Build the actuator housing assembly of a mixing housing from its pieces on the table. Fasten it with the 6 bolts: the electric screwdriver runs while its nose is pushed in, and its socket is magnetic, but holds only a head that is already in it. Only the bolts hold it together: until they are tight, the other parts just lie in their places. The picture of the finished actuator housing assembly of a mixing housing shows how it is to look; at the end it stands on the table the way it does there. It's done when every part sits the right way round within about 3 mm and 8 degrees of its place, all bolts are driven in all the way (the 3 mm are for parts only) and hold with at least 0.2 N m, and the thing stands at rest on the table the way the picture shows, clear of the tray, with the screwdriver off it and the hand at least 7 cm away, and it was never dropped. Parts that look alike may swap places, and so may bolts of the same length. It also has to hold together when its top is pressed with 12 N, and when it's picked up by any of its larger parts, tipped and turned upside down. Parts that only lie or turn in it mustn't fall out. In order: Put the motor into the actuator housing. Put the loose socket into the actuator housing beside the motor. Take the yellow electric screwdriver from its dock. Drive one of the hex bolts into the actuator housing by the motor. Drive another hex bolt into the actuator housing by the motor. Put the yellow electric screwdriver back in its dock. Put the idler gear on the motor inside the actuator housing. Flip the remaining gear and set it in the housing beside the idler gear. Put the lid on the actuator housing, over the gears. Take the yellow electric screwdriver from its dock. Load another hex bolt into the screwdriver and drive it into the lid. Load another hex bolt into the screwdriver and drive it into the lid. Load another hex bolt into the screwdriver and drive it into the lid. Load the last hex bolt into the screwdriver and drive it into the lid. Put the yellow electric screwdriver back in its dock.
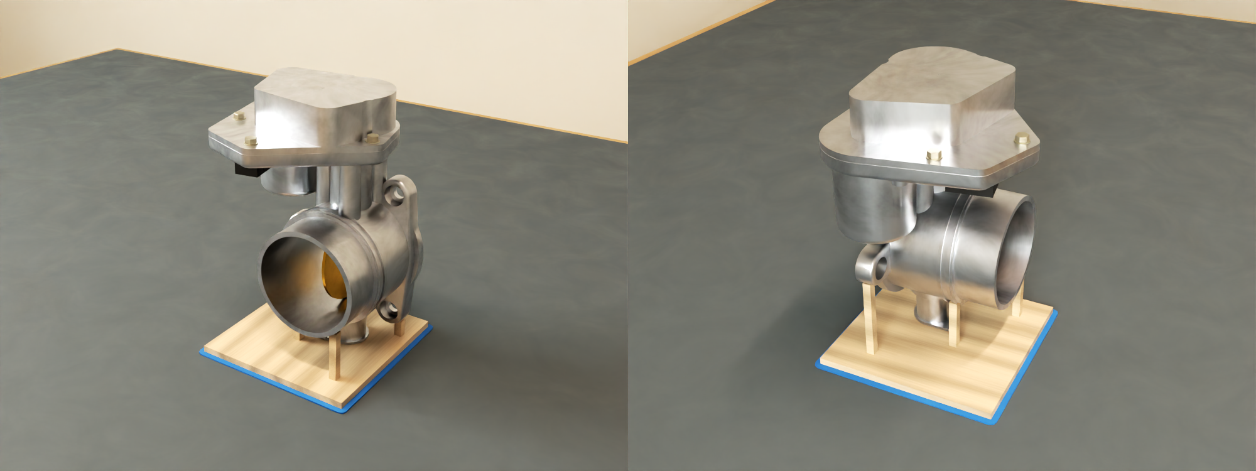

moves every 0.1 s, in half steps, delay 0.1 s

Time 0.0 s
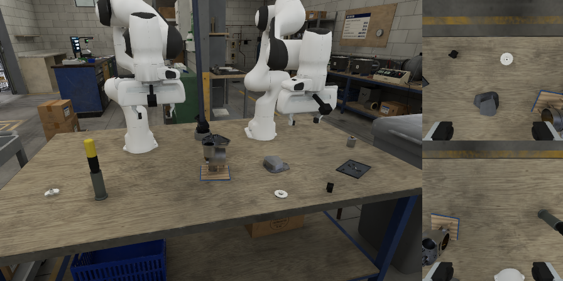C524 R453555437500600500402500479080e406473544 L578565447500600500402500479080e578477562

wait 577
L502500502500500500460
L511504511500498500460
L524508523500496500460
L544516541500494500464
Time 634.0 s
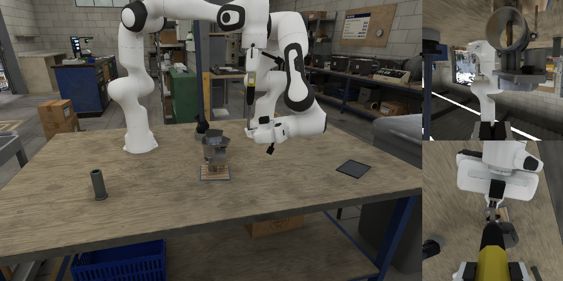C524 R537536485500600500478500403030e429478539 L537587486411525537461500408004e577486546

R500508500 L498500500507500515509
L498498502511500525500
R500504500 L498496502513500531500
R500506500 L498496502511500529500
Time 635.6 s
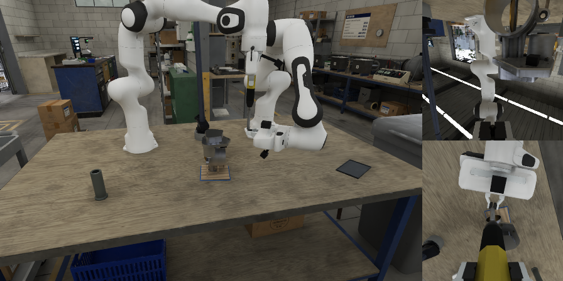C524 R537538486500600500478500403030e429478539 L536588486408500539461500408004e580493537

hold
hold
hold
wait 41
L500500500500500500514
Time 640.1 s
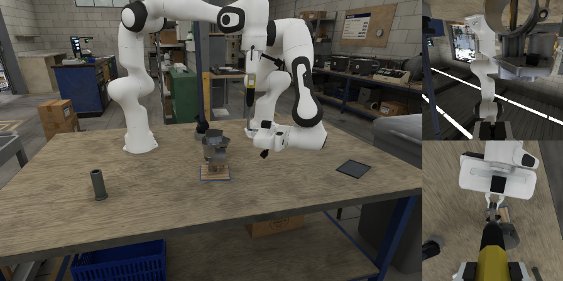C524 R537538486500600501478501403030e430478538 L536587486408500539461500408004e580493537

L500500500500500500507
hold
hold
hold
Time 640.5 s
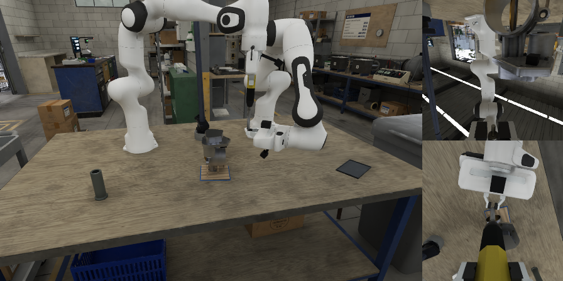C524 R537538485500600500478500403030e429478538 L536587486408500539461500408011e580493537

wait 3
R500496500 L502500500
R500492500 L504504500
R496484502 L510506497
R485474507 L521508494498500498500
R469470513 L529506491496500496500e500504496
R443472524 L539492492495500485500
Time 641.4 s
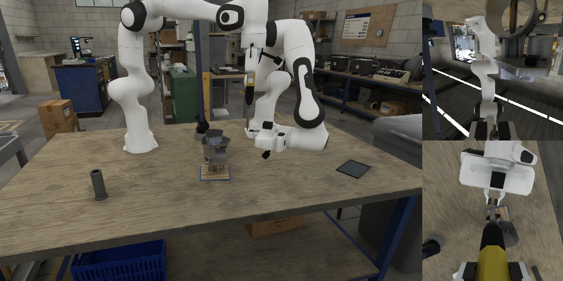C524 R536535486500600500478500403030e428478539 L538588486408501539461500408011e581494536

R422480534 L549476497491500475500
R410494537 L561456498484500462500
R408510535e412484537 L566446505481500454500
R416524532 L568432505477500447500
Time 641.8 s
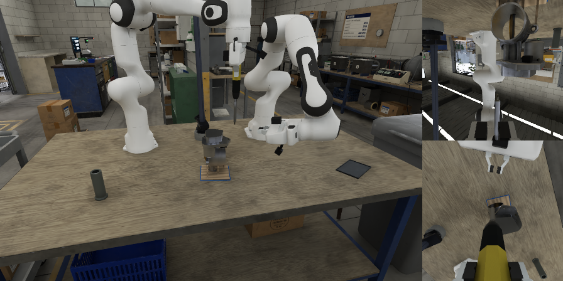C524 R519532493501600500477500403030e409472549 L550583485410524537462501408011e581484550

R431530527 L568432507477500447500
R454536517 L564434505479502450500
R477534508 L558444504483502454500
R492528501 L542458504487502467500
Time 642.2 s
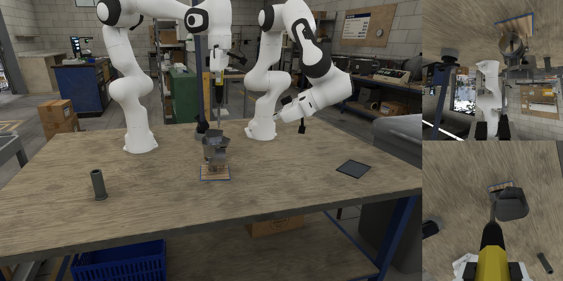C524 R506539498501600500477500403030e399472553 L565569486426559531462500408011e582475571

R498516500 L524474502492500479500
L510488501495500489500
R500500500 L502496500
hold
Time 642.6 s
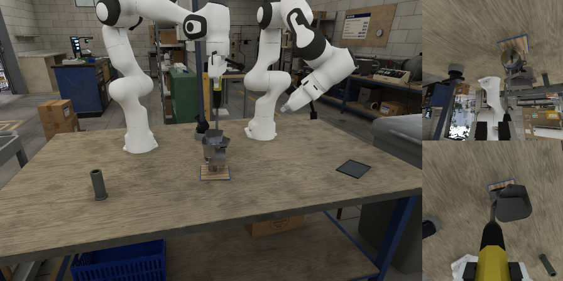C524 R505543498500600500478500403030e400472553 L570564486434571527462500407011e582473577

hold
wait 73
R500500498
R501502494
R499504492
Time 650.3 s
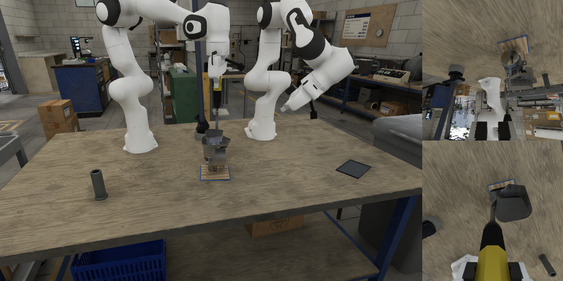C524 R505543498500600500478500403030e400472553 L569564486435571527462500408011e582473577

R499504494
R500506498
R500512500
R500514502
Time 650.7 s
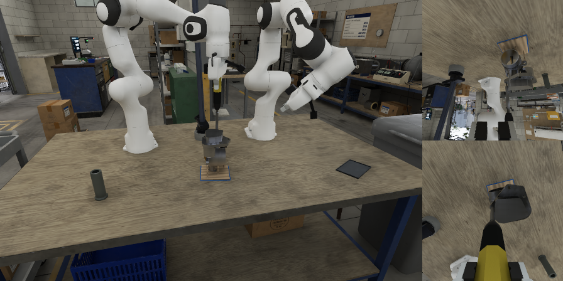C524 R505544497500600500478500403030e400472553 L569564486435571527462500408011e582473577

hold
hold
hold
hold
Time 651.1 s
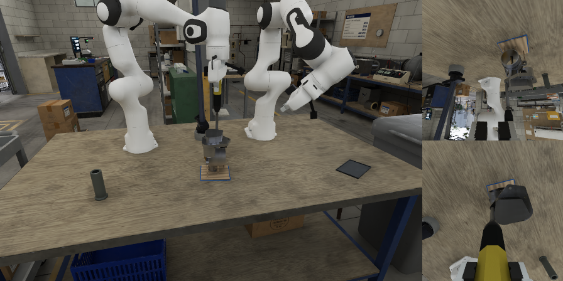C524 R505546497500600500477500403030e401472552 L569564486435571527462500408011e582473577

R500498500
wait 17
R500500500
R500504500
R500506500
R500510500
R500512498
hold
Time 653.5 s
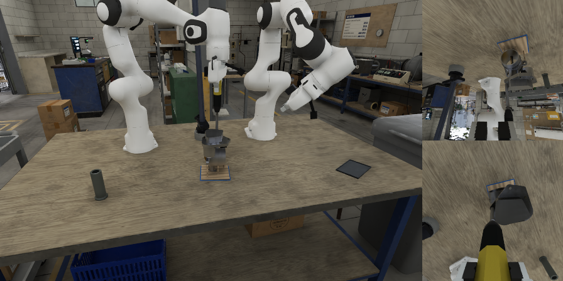C524 R505547497500600500478500403030e401472552 L569564486435571527462500408011e582473577

R500508500
R500510500
hold
hold
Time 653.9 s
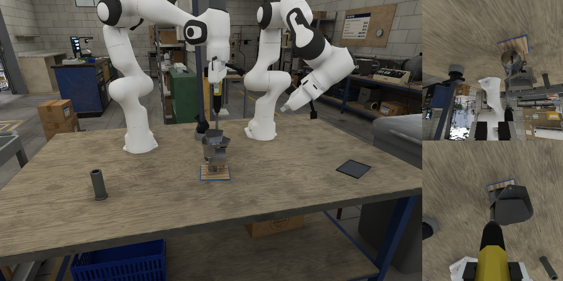C524 R506547497500600500478500403030e401472552 L569564486435571527462500408011e582473577

R498508500
hold
R498510500
hold
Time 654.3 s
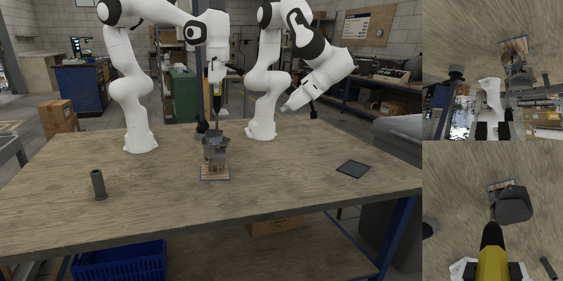C524 R505547497500600500478500403030e401472552 L569564486435571527462500408011e582473577

hold
R500508500
R500510500
hold
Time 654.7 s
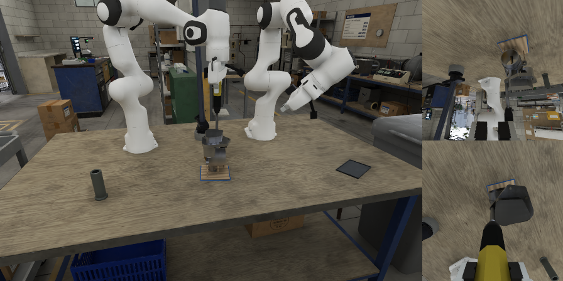C524 R505548497500600500478500403030e401472552 L569564486435571527462500408011e582473577

R500510500
hold
R500510500
R500510498
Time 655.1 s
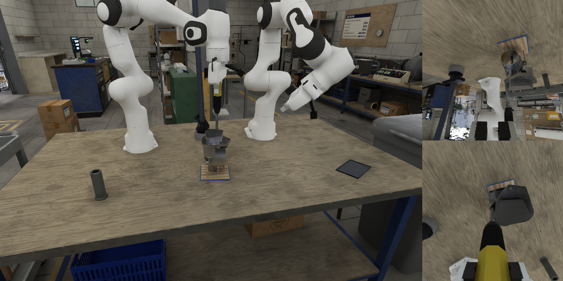C524 R505548497500600500478500403030e401472552 L569564486435571527462500408011e582473577

hold
hold
hold
hold
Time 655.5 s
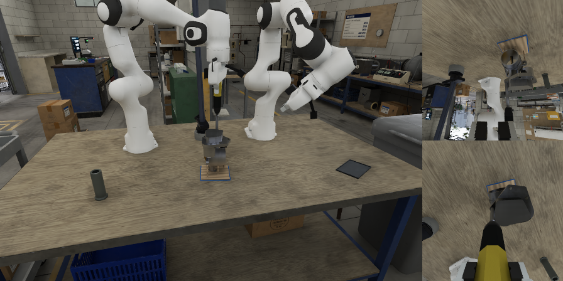C524 R505548497500600501478501403030e401472552 L569564486435571527462500408011e582473577

hold
hold
hold
hold
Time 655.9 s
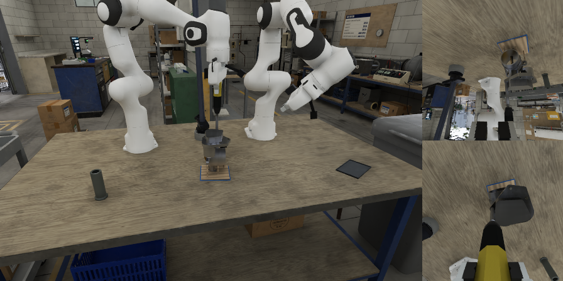C524 R505548497500600501478501403030e401472552 L569564486435571527462500408011e582473577

hold
hold
hold
hold
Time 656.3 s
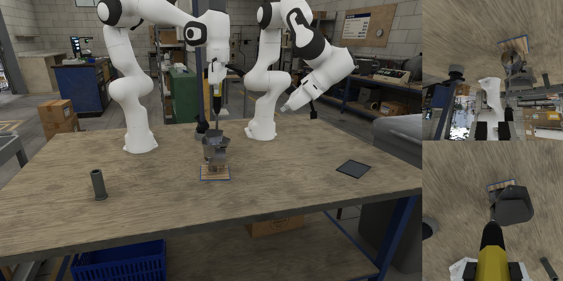C524 R505548497500600501478501403030e401472552 L569564486435571527462500408011e582473577

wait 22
R500504500
R500500500
R500496500
R500488498
R500474498
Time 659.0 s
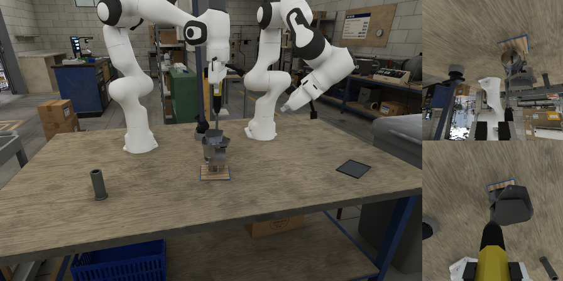C524 R505547497500600500478501403030e401472552 L569564486435571527462500408011e582473577

R500460498
R500456500
R500460502
R500470502
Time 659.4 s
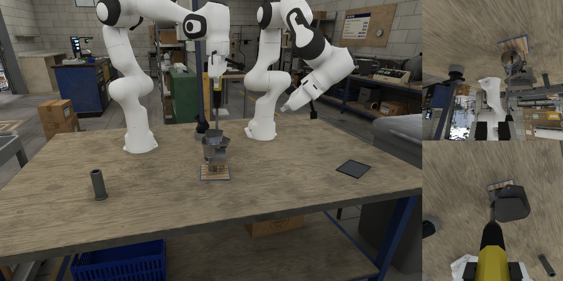C524 R505541497500600500477500403030e400472553 L569564486435571527462500408011e582473577

R500482502
R500492500
hold
hold
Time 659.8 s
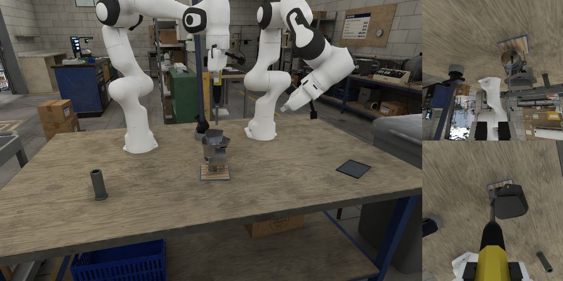C524 R505537497500600500477500403030e399472553 L569564486435571527462500408011e582473577

hold
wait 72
R498498500
R491496491
R480492478
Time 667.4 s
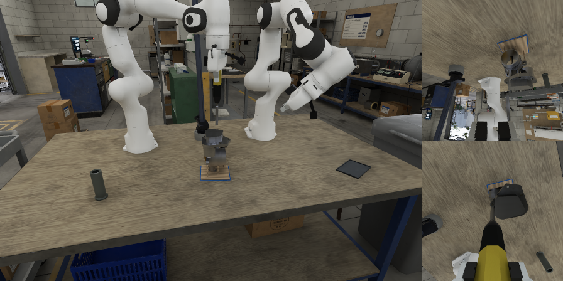C524 R505537497500600500478500403030e399472553 L569564486435571527462500408011e582473577

R462486458
R445482444
R432480435
R428482434
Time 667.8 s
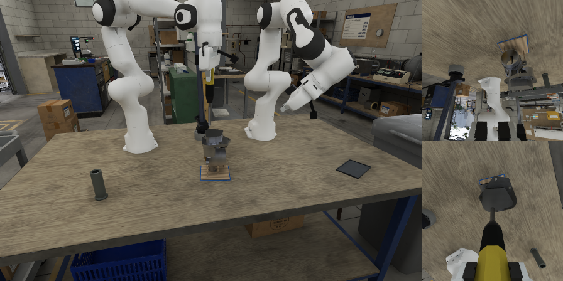C524 R494534486501600500478500402030e395472554 L569564486435571527462500408011e582473577

R424484434
R422488434
R418492435
R414496441
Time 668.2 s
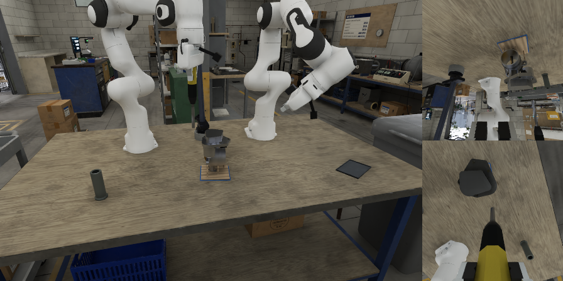C524 R477531472501600500478500402030e391473555 L569564486435571527462500408011e582473577

R411502447e471504505
R413506451
R412510455
R410510454
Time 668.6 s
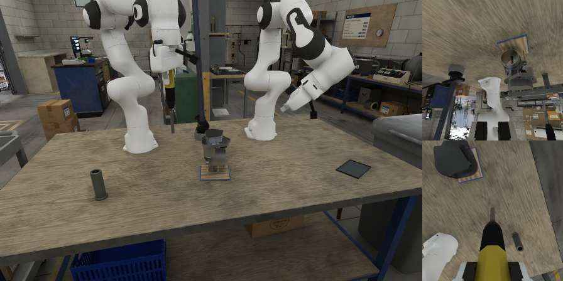C524 R461533462501600500478500402030e386473556 L569564486435571527462500408011e582473577

R410514458
R409520464
R407522468
R405524470
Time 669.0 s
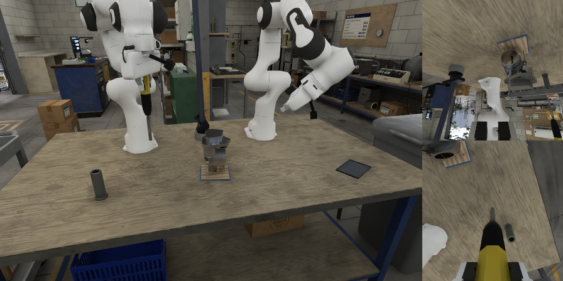C524 R441537454501600500478500402030e383474558 L569564486435571527462500408011e582473577

R402528472
R402532472e481506504
R406534476
R410536481
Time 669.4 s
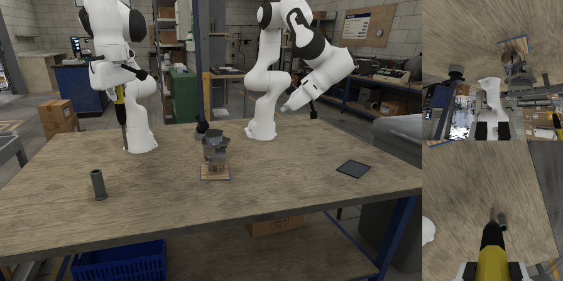C524 R420543448501600500478500402030e379475560 L569564486435571527462500408011e582473577

R409538483
R411542485
R421542490
R434540493
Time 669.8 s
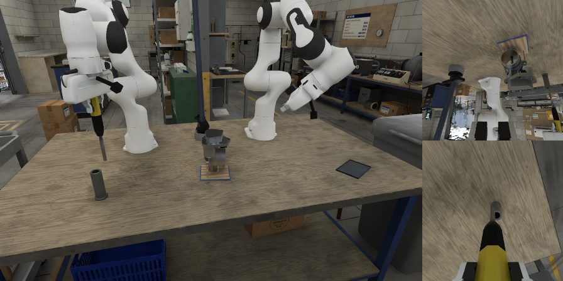C524 R399553444501600500478500403030e377476560 L569564486435571527462500408011e582473577

R456532495
R476522496
R490508497
hold
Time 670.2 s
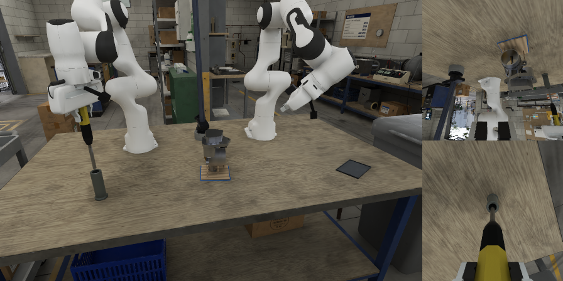C524 R392559443500600500477500403030e378475558 L569564486435571527462500408011e582473577

hold
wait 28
R500500500
R500506500
R500518500
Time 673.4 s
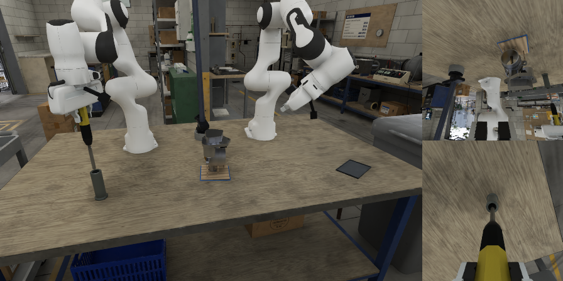C524 R393559443500600500477500403030e378475558 L569564486435571527462500408011e582473577

R500538500
R500558502
R498572502
R498580502
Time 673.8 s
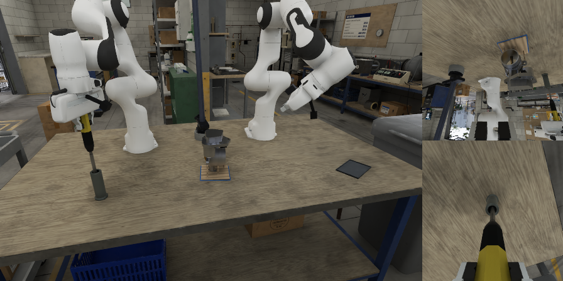C524 R392569443500600500478500403030e381474554 L569564486435571527462500408011e582473577

R498578502
R498570500
R500550500
R500530500
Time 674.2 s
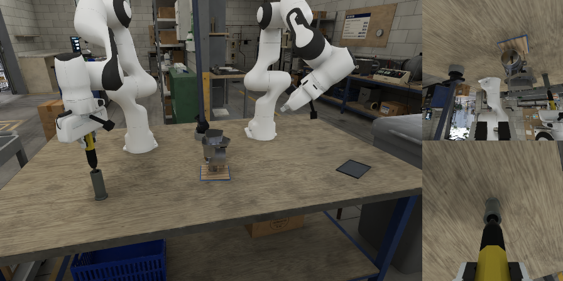C524 R392585444500600500478500403030e387473545 L569564486435571527462500408011e582473577

R500514498
R500508498
hold
hold
